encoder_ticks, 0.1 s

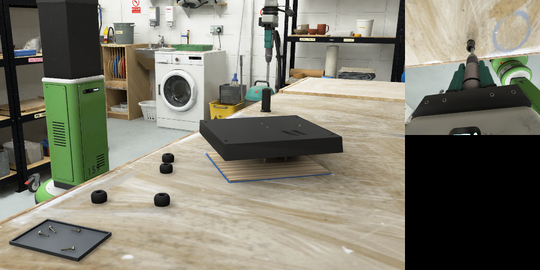R joints -112 72 87 97 108 96 12, 514 532 289, -1 0 -100, 8 -100 0, 31. Torso joints 568. Base. Camera 1106 -1212 375, -45 86 -26, 89 46 0
772,2864,3033,3148,3273,3138,2189,31,568,0,0,2048

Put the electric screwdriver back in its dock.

779,2855,3039,3116,3289,3126,2155,0,568,0,0,2048
